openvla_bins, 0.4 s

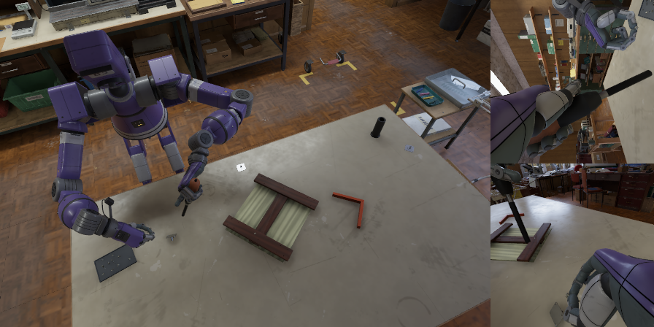R -355 250 1066, 32 9 94, 77 56 -31, 0, tips 18 40 106, 20 52 108, 6 45 64, -10 43 57. L -148 139 933, 47 88 -6, 76 -37 53, 0, tips 65 -96 78, 22 -31 75, 5 -27 67, -11 -26 63. Base. Camera 1119, -5 -61 -79

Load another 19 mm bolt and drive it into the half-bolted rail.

150 116 132 174 162 138 0 128 128 128 128 128 128 128 128 128 128 128 128 129 132 128 125 110 151 0 128 128 128 128 128 128 128 128 128 128 128 128 128 128 128
